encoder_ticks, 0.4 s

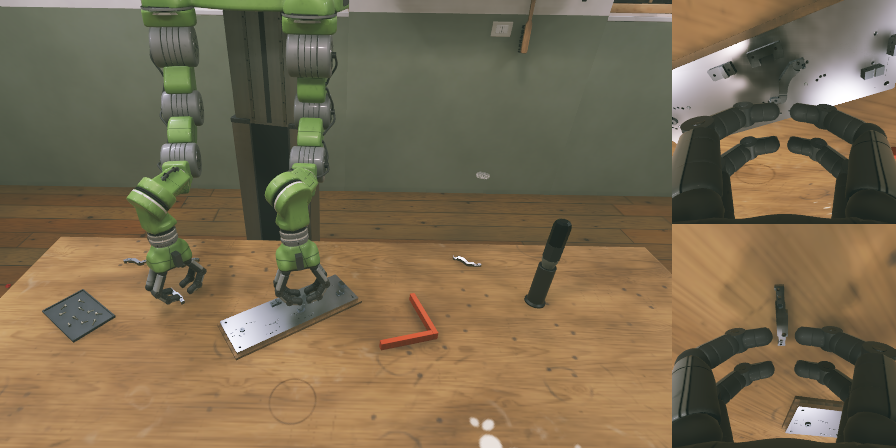R joints -23 15 27 65 49 -127 -83, 540 12 26, 5 9 -99, -88 48 0, 19, tips 18 -17 130, 18 18 130, -18 18 130, -18 -18 130. L joints 11 -15 57 69 37 -125 -31, 505 309 53, 14 15 -98, -47 88 6, 9, tips 18 12 131, 18 -12 131, -18 -12 131, -18 12 131. Torso joints 665. Base. Camera 1163 556 717, -81 -21 -55, -26 96 1
1790,2214,2355,2783,2602,601,1106,19,18,-17,130,18,18,130,-18,18,130,-18,-18,130,2175,1877,2694,2829,2471,627,1693,9,18,12,131,18,-12,131,-18,-12,131,-18,12,131,665,0,0,2048

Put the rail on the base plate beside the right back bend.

1790,2220,2348,2775,2596,606,1101,12,18,-13,128,18,11,127,-18,11,127,-18,-11,127,2175,1877,2694,2829,2471,627,1693,9,18,13,131,18,-12,131,-18,-11,130,-18,11,130,665,0,0,2048
